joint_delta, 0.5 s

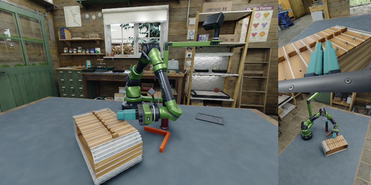R joints -33 49 3 100 -117 126 -73, 411 38 144, 25 -97 -3, -97 -25 -1, 6. Camera 864 198 366, -95 -17 -26, -18 98 0

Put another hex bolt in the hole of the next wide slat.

R502497501505500497505494
